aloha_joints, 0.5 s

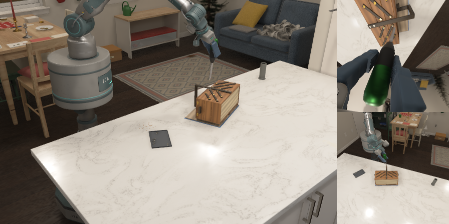R joints -2 42 84 42 46 -77, 720 147 1105, 23 49 -84, -80 59 13, 36. Torso joints 305. Base. Camera 1124 -1556 1674, -31 83 -47, 94 35 -1
[-0.040, 0.736, 1.463, 0.735, 0.795, -1.344, 0.40, 0.305, 0.000, 0.000, 0.000]

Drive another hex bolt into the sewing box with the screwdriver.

[-0.156, 0.823, 1.347, 0.680, 0.802, -1.491, 0.00, 0.305, 0.000, 0.000, 0.000]
